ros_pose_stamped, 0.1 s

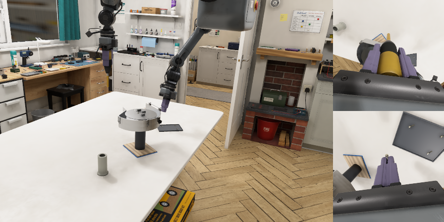R 357 -250 131, 10 32 -94, -42 -84 -33, 2. L 548 27 417, 0 0 -100, 25 -97 0, 36. Base. Camera -238 1133 652, 36 -87 -33, -91 -40 6
right_pose: {position: {x: 0.3568, y: -0.2500, z: 0.1311}, orientation: {x: -0.960, y: 0.223, z: -0.014, w: 0.168}}
right_gripper: {position: 0.0016}
left_pose: {position: {x: 0.5480, y: 0.0272, z: 0.4172}, orientation: {x: -0.992, y: -0.126, z: 0.001, w: 0.001}}
left_gripper: {position: 0.0362}
base: {forward: 0.0000, left: 0.0000, turn_left: 0.000}

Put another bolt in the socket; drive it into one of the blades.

right_pose: {position: {x: 0.3770, y: -0.2246, z: 0.1693}, orientation: {x: -0.964, y: 0.102, z: -0.044, w: 0.241}}
right_gripper: {position: 0.0000}
left_pose: {position: {x: 0.5483, y: 0.0273, z: 0.4183}, orientation: {x: -0.992, y: -0.126, z: 0.001, w: 0.001}}
left_gripper: {position: 0.0274}
